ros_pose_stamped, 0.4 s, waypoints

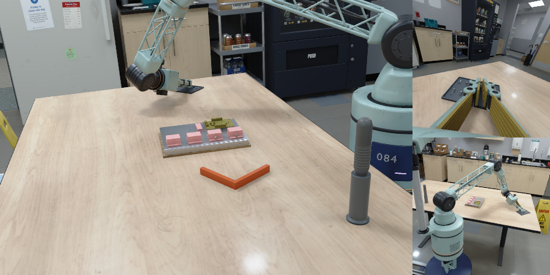R -193 -872 26, -94 5 -34, 5 100 1, 6. Base. Camera 1488 57 550, -83 -42 -38, -43 90 -6
pose: {position: {x: -0.1934, y: -0.8720, z: 0.0261}, orientation: {x: -0.018, y: -0.818, z: -0.017, w: 0.574}}
gripper: {position: 0.0057}
base: {forward: 0.0000, left: 0.0000, turn_left: 0.000}

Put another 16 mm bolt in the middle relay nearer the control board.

pose: {position: {x: -0.1693, y: -0.8556, z: 0.0549}, orientation: {x: -0.006, y: -0.838, z: -0.008, w: 0.546}}
gripper: {position: 0.0002}
base: {forward: 0.0001, left: 0.0000, turn_left: 0.000}
